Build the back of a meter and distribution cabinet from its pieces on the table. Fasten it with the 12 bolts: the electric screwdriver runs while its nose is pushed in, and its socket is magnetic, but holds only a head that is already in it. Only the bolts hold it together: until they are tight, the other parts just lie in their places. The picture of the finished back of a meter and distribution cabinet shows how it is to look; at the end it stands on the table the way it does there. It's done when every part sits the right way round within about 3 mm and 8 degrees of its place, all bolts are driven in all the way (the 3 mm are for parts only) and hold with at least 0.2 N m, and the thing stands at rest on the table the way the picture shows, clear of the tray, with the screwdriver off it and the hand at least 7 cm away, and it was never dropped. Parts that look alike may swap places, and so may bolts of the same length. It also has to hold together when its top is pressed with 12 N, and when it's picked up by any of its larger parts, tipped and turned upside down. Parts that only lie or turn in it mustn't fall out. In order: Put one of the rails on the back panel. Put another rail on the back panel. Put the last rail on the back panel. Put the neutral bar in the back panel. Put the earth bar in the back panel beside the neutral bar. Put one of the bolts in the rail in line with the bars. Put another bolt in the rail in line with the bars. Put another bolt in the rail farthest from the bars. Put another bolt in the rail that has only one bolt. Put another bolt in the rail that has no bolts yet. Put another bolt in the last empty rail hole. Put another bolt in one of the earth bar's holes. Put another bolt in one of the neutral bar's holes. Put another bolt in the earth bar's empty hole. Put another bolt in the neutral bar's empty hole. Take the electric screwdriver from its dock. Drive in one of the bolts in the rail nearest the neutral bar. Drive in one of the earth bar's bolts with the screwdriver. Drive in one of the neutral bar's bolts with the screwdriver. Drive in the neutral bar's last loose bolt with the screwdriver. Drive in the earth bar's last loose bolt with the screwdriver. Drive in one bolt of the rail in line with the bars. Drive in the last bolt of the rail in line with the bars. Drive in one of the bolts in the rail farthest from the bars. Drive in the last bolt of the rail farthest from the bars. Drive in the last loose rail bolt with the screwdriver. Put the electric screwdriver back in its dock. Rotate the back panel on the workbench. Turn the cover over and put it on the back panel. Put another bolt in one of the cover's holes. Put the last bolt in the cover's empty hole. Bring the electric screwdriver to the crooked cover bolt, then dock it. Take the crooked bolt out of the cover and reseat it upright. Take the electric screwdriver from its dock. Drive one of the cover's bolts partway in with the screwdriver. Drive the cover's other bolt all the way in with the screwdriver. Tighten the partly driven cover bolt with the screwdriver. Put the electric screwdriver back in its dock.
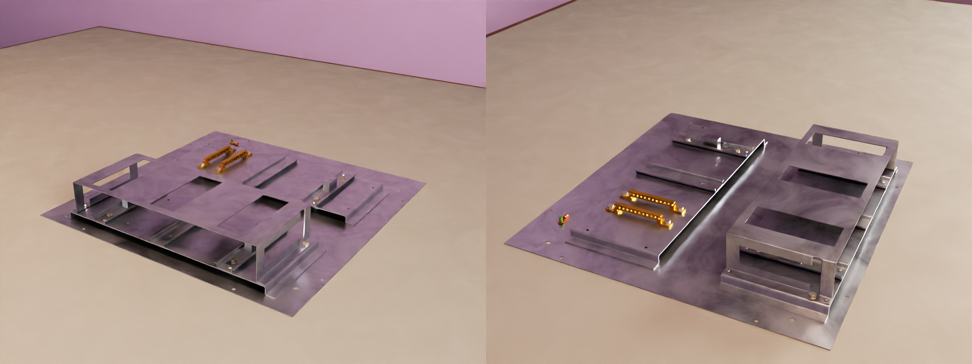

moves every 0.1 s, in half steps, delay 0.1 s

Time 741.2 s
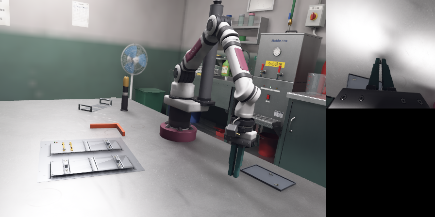C513 R561586423500600501425500566006

R473528490498508502500
R486518495
R496512500
R500508502
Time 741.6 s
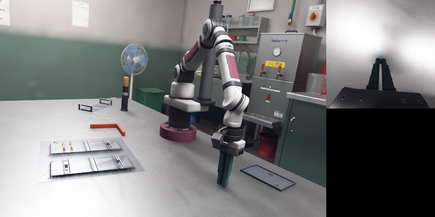C513 R552593420500600500431499572006

R502504502
hold
hold
hold
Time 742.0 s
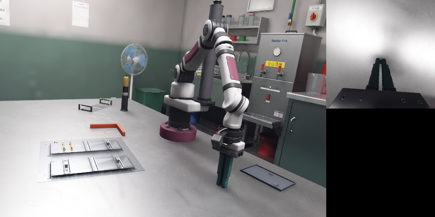C513 R552594420499600500431499572006

hold
hold
hold
R500502500500500500506
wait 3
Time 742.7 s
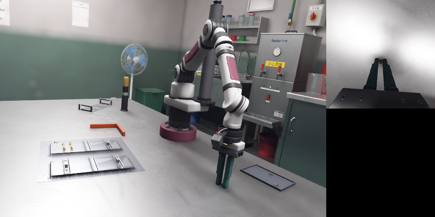C513 R552594420499600500431499572012

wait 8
R500500500
R500498500
R500494500
R500490500
R500486500
R500482500496500506500
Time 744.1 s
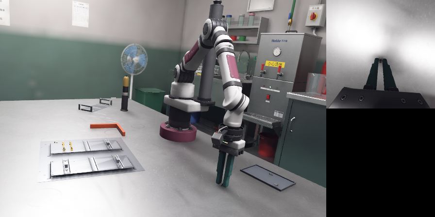C513 R552592420499600500431499572012

R500480500489500511500
R502480502483500517500
R504480504478500522500
R508482507476500524500
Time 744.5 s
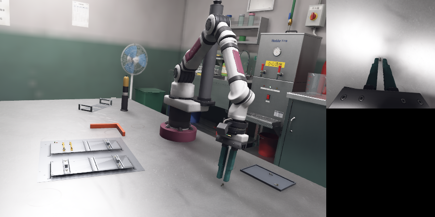C513 R552588421489599490431500572012

R510486507474500526503
R508490507472500530500
R505492508469502534500
R507494511463502537495
